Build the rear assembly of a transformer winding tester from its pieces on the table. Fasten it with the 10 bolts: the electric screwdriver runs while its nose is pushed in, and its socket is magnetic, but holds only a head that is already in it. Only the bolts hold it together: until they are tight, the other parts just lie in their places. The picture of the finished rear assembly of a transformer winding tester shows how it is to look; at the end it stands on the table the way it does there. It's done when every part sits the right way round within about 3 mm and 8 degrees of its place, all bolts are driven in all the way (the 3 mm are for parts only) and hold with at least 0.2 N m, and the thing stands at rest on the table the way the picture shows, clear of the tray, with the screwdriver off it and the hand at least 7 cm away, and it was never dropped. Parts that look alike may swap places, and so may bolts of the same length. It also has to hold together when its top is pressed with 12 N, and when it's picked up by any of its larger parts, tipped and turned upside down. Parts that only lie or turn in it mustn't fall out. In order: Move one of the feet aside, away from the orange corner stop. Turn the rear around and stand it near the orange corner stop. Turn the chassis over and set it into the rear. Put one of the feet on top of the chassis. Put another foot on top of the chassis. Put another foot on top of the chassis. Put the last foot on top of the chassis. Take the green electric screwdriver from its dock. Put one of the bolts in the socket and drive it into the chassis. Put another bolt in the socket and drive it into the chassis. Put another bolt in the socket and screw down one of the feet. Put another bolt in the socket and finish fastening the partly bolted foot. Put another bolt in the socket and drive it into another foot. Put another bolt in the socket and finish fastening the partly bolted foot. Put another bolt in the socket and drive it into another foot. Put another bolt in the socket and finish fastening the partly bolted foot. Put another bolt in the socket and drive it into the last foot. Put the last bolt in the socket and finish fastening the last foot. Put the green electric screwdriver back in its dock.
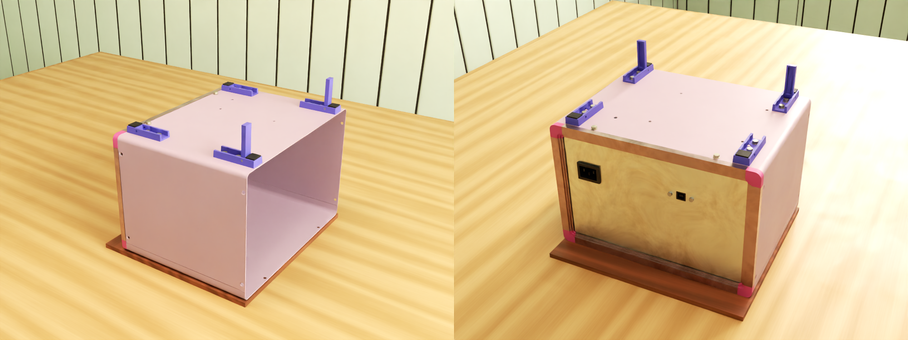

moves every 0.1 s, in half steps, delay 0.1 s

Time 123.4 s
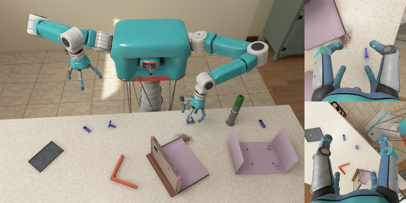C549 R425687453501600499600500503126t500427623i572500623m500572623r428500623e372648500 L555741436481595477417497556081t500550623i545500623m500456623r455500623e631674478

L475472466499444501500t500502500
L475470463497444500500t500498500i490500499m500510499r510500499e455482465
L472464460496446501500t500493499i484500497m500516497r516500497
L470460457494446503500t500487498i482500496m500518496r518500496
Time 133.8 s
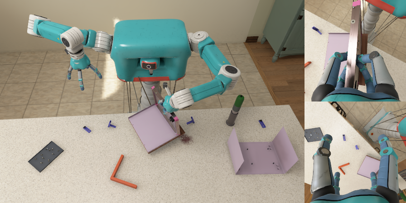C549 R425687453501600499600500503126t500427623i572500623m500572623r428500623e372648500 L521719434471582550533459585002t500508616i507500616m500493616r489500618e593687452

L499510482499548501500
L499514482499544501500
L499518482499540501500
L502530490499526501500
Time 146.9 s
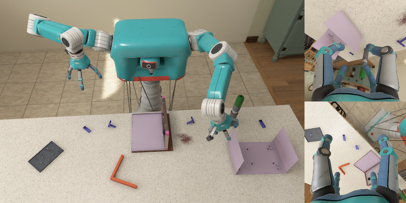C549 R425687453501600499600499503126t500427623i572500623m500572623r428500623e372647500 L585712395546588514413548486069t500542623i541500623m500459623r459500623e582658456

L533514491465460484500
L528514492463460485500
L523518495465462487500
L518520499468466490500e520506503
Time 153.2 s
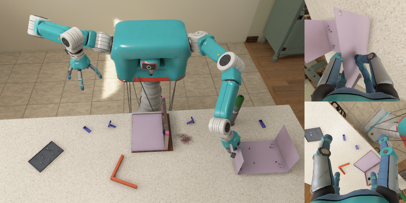C549 R425687453501600499600499503126t500427623i572500623m500572623r428500623e372648500 L603742390555583501442540429002t500506619i509500620m500491620r491500620e593671455

L500492503499500493500m499530474
Li471500475m499530474
Lm499530474
L497494503m499530474
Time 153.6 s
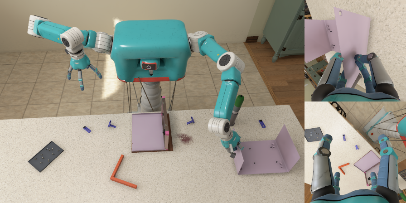C549 R426687453501600499600500503126t500427623i572500623m500572623r428500623e372648500 L603742390556583501442540429002t500506619i509500620m500491620r491500620e593670455

Lm499530474
Lm499530474
Lm499530474
Lm499530474
Lm499530474
Lm499530474
Lm499530474
Lm499530474
Lm499530474
Li471500474m499530474
Lm498530474
Lt499481486m498530474
Lm498530474
Lm498530474
Lm498530474
Lm498531474
Lm498531474
Lt499482487m498531474
Lt499482487m498530474
Lt499482487m498530473
Lt499482487m498530473
Lt499482487m498531473
Lt499482487m498531473
Lt499482487m498531473
Lt499482487m498531473
Lt499482487m498531473
Lt499482487m498531473
Lt499482487m498531473
R500498503500500497500t500503500i497500500m500497500r503500500 L499490501t499482487m498531473
R503502494502496487500t500512500i489500500m500489500r511500500 L500468503t499482487m498531473
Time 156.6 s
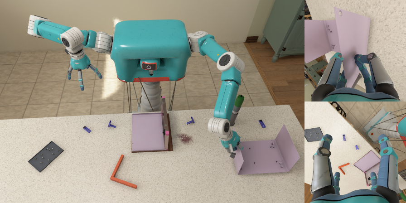C549 R426687453501600499600499503126t500427623i572500623m500572623r428500623e372648500 L603742390556583501442540429001t500506619i509500620m500491621r491500620e593670455

R510508485502492473500i488500500m500488500r512500500 L497442506502504493500t499482487m498531473
R522518468503488460500t500510499i489500499m500489499r511500499e490514496 L486422520506520494500t499482487i471500473m498531472
R533526451504486452500t500507499i490500499m500490499r510500499 L468416536510536496500t499482487m498531473
R543534436502486448500t500506500i489500500m500489500r511500500 L453420543511542497500t499482487m498531472
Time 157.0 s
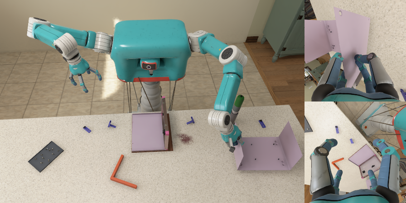C549 R430690448523597503597477509105t500440623i559500623m500559623r441500623e370651500 L601730393556583498436542436001t500506619i509500620m500491621r491500620e594664457

R549538424501488446500t500505500i488500500m500488500r512500500 L437428541511538497500t499482487m498531473r532500471
R551540420499488448500t500505500i488500500m500488500r512500500 L427430537510534499500t499482487m498531472
R551542420498488449500t500507500i488500500m500488500r512500500 L427432537510532499500t499482487m498531472
R552540424495490449500t500508500i488500500m500488500r512500500 L423432538508530500500t499482487m498531472
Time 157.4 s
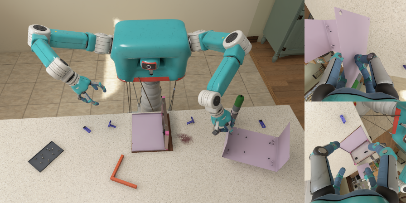C549 R441699431557582508580442517085t500447623i545500623m500545623r455500623e372656490 L587716401552585489420544460001t500506619i509500620m500491621r491500620e597650465

R555542427495492449500t500509500i495500500m500495500r505500500e517562431 L419434537506528500500t499482487m498531472
R561542427495492449500t500509500i495500500m500495500r505500500e520586425 L413436534506526500500t499482487m498531472
R565542429495492449500t500511500i497500500m500497500r503500500e524608424 L412440533507526502500t499482487m498531472
R568538435492492446500t500505499i489500498m500489498r511500498e531624431 L412440533507526502500t499483487m498531472e474478508
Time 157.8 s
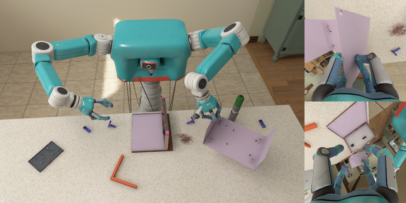C549 R455707415582555511552418524066t500458623i537500623m500537623r463500623e376669475 L570704408546587484412543481001t500506619i509500620m500491621r491500620e594643469

R566532444492494443500t500516496i473500491m500473491r527500491e538634444 L413440531504526501500t499483487m498531472
R566528459494496445500t500525491i463500482m500463482r537500482 L415444530506526503500t499483488m498531472e464484509
R561516468492498449500t500501501i507500502m500507502r493500502 L412440527506526503500t499483488m498531472r531500472
R554510487492500457500 L409442530504528504500t499483488m498531472
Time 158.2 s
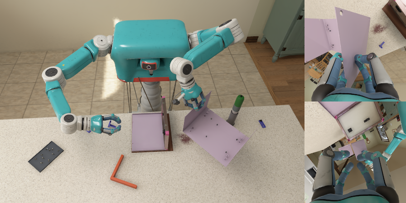C549 R469713403597519514514406530018t500479618i510500613m500510613r490500613e384696462 L551692413537591481408538502001t500506619i509500620m500491621r491500620e587639470

R547508499496500467500t500486505e534584495 L409448530506528506500t499483488m498531472
R541500505499502482500e524560499 L406450527504530507500t499483488m498531472e456486506
R534496509 L406454527506532509500t499483488m498531472
R521492510499500499500e510516499 L410458528507536510500t499483488m498531472e463492505
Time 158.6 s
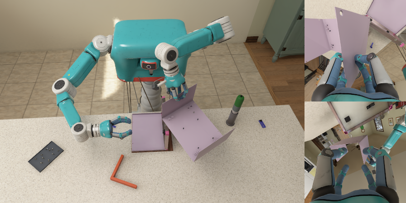C549 R479715402599500513496405532054t500466623i533500623m500533623r467500623e392714460 L531683419527594480408531524001t500506619i509500620m500491621r492500620e577636470

L420464527507538513500t499483488m498531472
L439472517507534513500t499483488m498531472
L456482509505530511500t499483488m498531472
R501496504 L474490505501524510500t499483488m498531472
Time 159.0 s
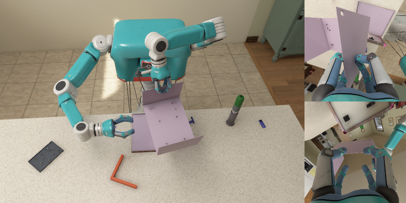C549 R481715403599500513496405532056t500465623i534500623m500534623r466500623e394716460 L515677423512598483415519550001t500506620i509500620m500491621r492500620e570636470

L487494504500518508500t499483488i471500473m498531472
Lt499483488m498531472r530500473
L500494503496502501500t499483488m498531472
L500492503493500501500t499483488m497531471
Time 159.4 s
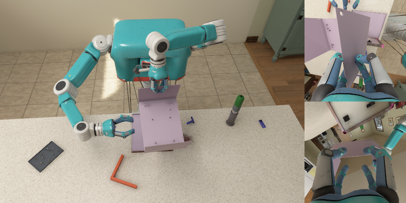C549 R481714403599500513496405532056t500465623i534500623m500534623r466500623e394716460 L512677423504599484420513559001t500506620i509500620m500491621r492500620e570637468

Lt499483488m497531471
Lt499483488m497531471
L499492501496500501500t499483488m497531471
Lt499483488m497531471
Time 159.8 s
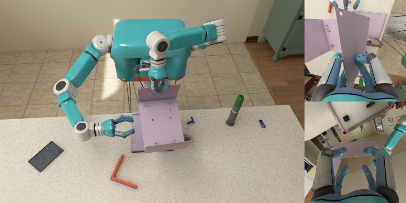C549 R481714403599500513496405532056t500465623i534500623m500534623r466500623e394716460 L512677423503599483420513559001t500506620i509500620m500491621r492500620e571637468

Lt499483488m497531471
L501492504494500500500t499483488m497531471
Lt499483488m497531471
L500492503t499483488m497531471
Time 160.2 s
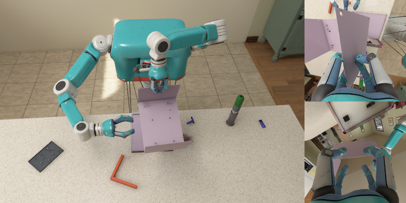C549 R481714403599500513496405532056t500465623i534500623m500534623r466500623e394716460 L512677423503599483420512559001t500506620i509500620m500491621r492500620e572637468

Lt499483488m497531471
Lt499483488i470500472m497531471
Lt499483488m497531471
Lt499483488m497531471
Lt499483488m497531471
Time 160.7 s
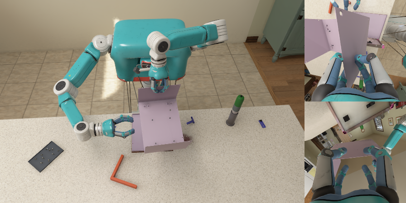C549 R481714403599500513496405532056t500465623i534500623m500534623r466500623e394716460 L512677423503598483420512559001t500506620i509500620m500491621r492500620e572637468

Lt499483488m497531471
Lt499483488m497531471
Lt499484488m497531471r530500474
Lt499484488m497531471
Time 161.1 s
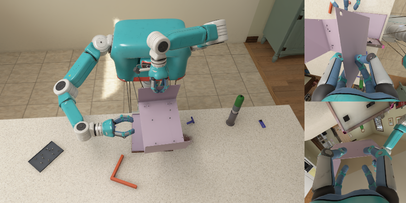C549 R481714403599500513496405532056t500465623i534500623m500534623r466500623e394716460 L512677423503599483420512559001t500506620i509500620m500491621r492500620e572637468

Lt499484488m497531471
Lt499484488m497532470
Lt499484488m497532470
Lt499484488m497532470
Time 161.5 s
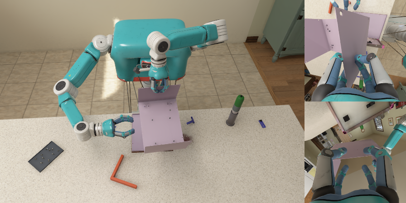C549 R481714403599500513496405532056t500465623i534500623m500534623r466500623e394716460 L512677423503599483420512559001t500506620i509500620m500491621r492500620e572637468

Lt499484488m497532470
Lt499484488m497532470
Lt499484488m497532470
Lt499484489m497532470
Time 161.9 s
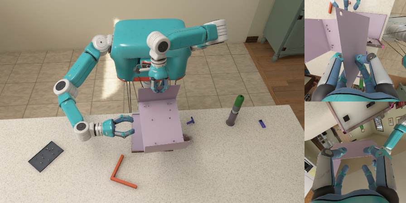C549 R481714403599500513496405532056t500465623i534500623m500534623r466500623e394716460 L512677423503599483420512559001t500506620i509500620m500491621r492500620e572637468

Lt499484489m497532470
Lt499484489m497532470
Lt499484488m497532470
Lt499484488m497532470
